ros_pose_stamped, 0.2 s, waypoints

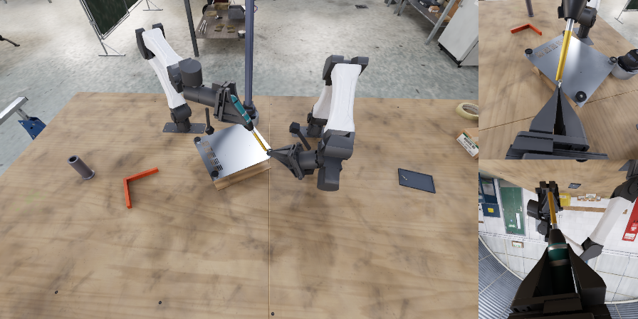R 284 6 257, 21 97 -14, -95 16 -27, 33. L 328 99 158, -24 -83 -51, -93 34 -13, 2. Camera 806 51 719, -62 -8 -78, -8 100 -4
right_pose: {position: {x: 0.2836, y: 0.0064, z: 0.2572}, orientation: {x: -0.551, y: 0.518, z: 0.338, w: 0.560}}
right_gripper: {position: 0.0329}
left_pose: {position: {x: 0.3276, y: 0.0988, z: 0.1579}, orientation: {x: 0.470, y: -0.730, z: 0.328, w: 0.373}}
left_gripper: {position: 0.0017}

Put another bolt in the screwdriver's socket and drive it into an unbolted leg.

right_pose: {position: {x: 0.2840, y: 0.0053, z: 0.2537}, orientation: {x: -0.551, y: 0.524, z: 0.336, w: 0.556}}
right_gripper: {position: 0.0229}
left_pose: {position: {x: 0.3269, y: 0.0973, z: 0.1616}, orientation: {x: 0.467, y: -0.727, z: 0.333, w: 0.377}}
left_gripper: {position: 0.0000}
